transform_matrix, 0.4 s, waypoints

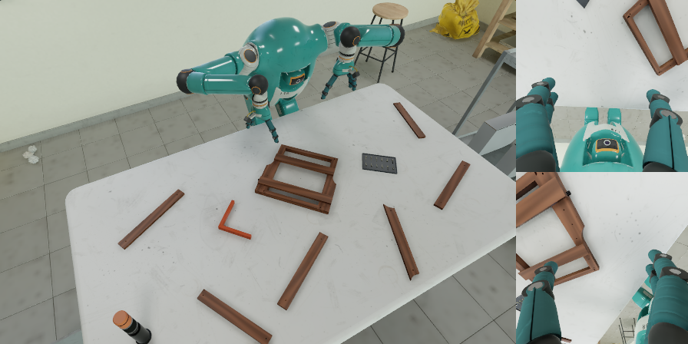R 421 -318 165, 0 7 -100, -93 -36 -3, 126, tips 0 -75 146, 12 74 147, -12 74 147. L 438 34 260, 0 0 -100, 0 -100 0, 126, tips 0 75 145, 12 -74 147, -12 -74 147. Base. Camera 1285 -761 1065, -58 28 -77, 45 89 -1
right matrix: 0.361 -0.933 0.002 0.421 -0.930 -0.360 0.069 -0.318 -0.064 -0.027 -0.998 0.165; gripper: 0.126; thumb: 0.000 -0.075 0.146; index: 0.012 0.074 0.147; middle: -0.012 0.074 0.147
left matrix: 1.000 0.002 0.000 0.438 0.002 -1.000 -0.001 0.034 0.000 0.001 -1.000 0.260; gripper: 0.126; thumb: 0.000 0.075 0.145; index: 0.012 -0.074 0.147; middle: -0.012 -0.074 0.147
base: 0.000 0.000 0.000

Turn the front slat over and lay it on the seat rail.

right matrix: 0.743 -0.669 0.000 0.437 -0.669 -0.743 0.018 -0.303 -0.012 -0.014 -1.000 0.138
left matrix: 1.000 0.002 0.000 0.438 0.002 -1.000 -0.002 0.034 0.000 0.002 -1.000 0.260
